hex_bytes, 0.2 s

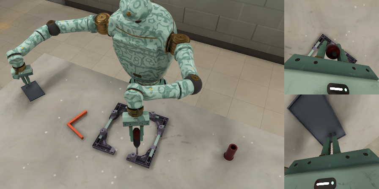R -715 1105 1088, 0 100 0, -94 0 -34, 8. L -26 943 588, 3 90 -44, -100 0 -7, 32. Base. Camera 1134, 0 74 67, 100 0 0

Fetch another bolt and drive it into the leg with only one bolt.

800800800800800800EAD7EB822822800800800CDB800800800
